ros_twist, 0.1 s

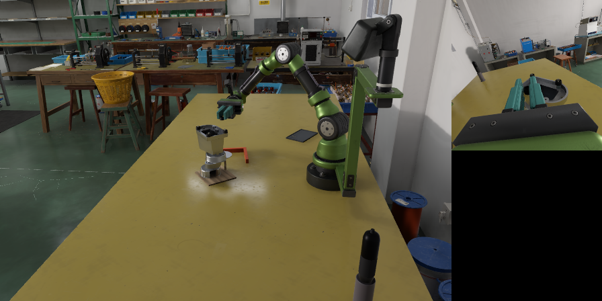R 404 -37 240, 17 98 -5, 99 -17 0, 16. Camera 173 1244 648, 16 -91 -39, -99 -16 -4

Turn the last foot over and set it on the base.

twist: {linear: {x: 0.081, y: -0.015, z: -0.030}, angular: {x: 0.00, y: 0.00, z: 0.00}}
gripper: {position: 0.000}
